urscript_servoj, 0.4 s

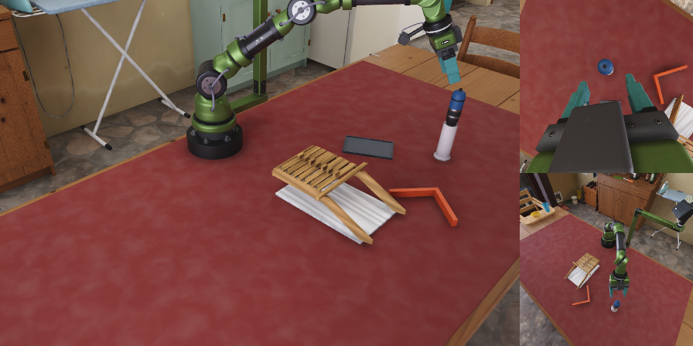R joints -49 47 -21 40 -6 82 -30, 483 425 266, 33 28 -90, 67 -75 2, 64. Camera 985 -755 771, -59 56 -58, 69 73 1
servoj([-0.8592, 0.8187, -0.3667, 0.6985, -0.1103, 1.4395, -0.5233])
rq_move(80)

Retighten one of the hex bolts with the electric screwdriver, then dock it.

halt
